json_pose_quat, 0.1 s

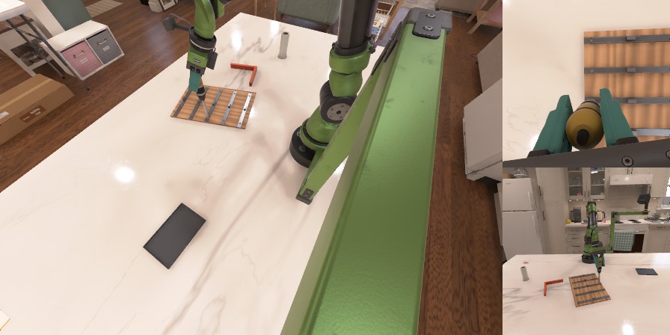R 425 68 163, 35 18 -92, 43 -90 -1, 33. Camera 12 442 530, 24 -44 -87, -88 -48 0
{"arm": {"position": [0.425, 0.068, 0.163], "rotation": [0.050, -0.955, -0.216, -0.196], "gripper": 0.033}}

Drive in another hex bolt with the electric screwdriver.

{"arm": {"position": [0.425, 0.069, 0.155], "rotation": [0.048, -0.954, -0.217, -0.199], "gripper": 0.022}}
